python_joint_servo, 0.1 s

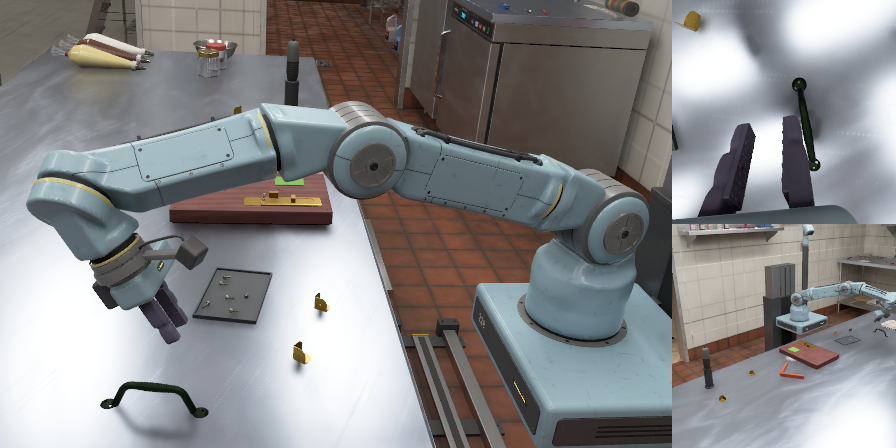R joints -14 67 -2 36 -36 134 -27, 658 177 107, -50 8 -86, 17 98 -1, 24. Torso joints 429. Base. Camera 570 882 586, -13 -89 -43, -99 11 7
arm.servo_j([-0.240, 1.164, -0.041, 0.628, -0.634, 2.340, -0.469])
arm.gripper.move(0.024)
torso.move(0.429)
base.move(0.000, 0.000, 0.000)

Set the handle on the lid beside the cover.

arm.servo_j([-0.255, 1.272, -0.042, 0.486, -0.652, 2.388, -0.475])
